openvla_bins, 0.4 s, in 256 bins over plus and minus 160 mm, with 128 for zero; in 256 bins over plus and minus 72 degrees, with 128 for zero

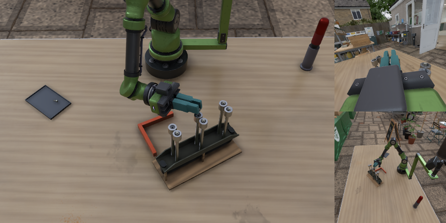R 78 -14 940, 86 25 -45, -49 66 -57, 8. Camera 956, -2 -63 -78

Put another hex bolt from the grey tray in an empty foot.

128 132 132 128 128 128 1
